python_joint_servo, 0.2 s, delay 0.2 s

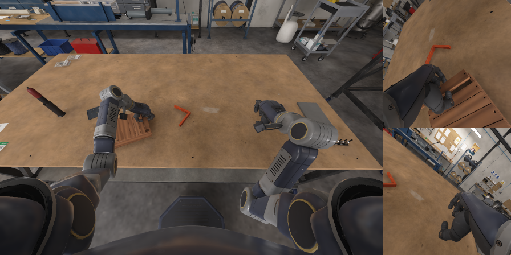R joints 18 16 5 133 18 -93 -12, 447 -270 254, 34 1 -94, 94 0 34, 22, tips 17 21 107, 17 73 108, 6 44 74, -10 40 66, -21 39 60. L joints 30 46 -27 59 46 -90 -74, 571 272 72, 0 16 -99, -37 92 15, 10, tips 17 -30 106, 18 -64 107, 6 -45 63, -10 -43 56, -21 -42 51. Torso joints 579. Base. Head 0 55. Camera 106 0 669, 57 0 -82, 0 -100 0
right.servo_j([0.308, 0.274, 0.088, 2.316, 0.320, -1.632, -0.218])
right.gripper.move(0.022)
right.move_thumb(0.017, 0.021, 0.107)
right.move_index(0.017, 0.073, 0.108)
right.move_middle(0.006, 0.044, 0.074)
right.move_ring(-0.010, 0.040, 0.066)
right.move_little(-0.021, 0.039, 0.060)
left.servo_j([0.527, 0.803, -0.463, 1.035, 0.802, -1.576, -1.285])
left.gripper.move(0.010)
left.move_thumb(0.017, -0.030, 0.106)
left.move_index(0.018, -0.064, 0.107)
left.move_middle(0.006, -0.045, 0.063)
left.move_ring(-0.010, -0.043, 0.056)
left.move_little(-0.021, -0.042, 0.051)
torso.move(0.579)
base.move(0.000, 0.000, 0.000)
head.move(-0.001, 0.958)

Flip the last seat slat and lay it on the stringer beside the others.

right.move_little(-0.021, 0.039, 0.059)
left.servo_j([0.530, 0.792, -0.459, 1.028, 0.806, -1.559, -1.301])
left.gripper.move(0.000)
left.move_thumb(0.018, -0.041, 0.101)
left.move_index(0.019, -0.054, 0.102)
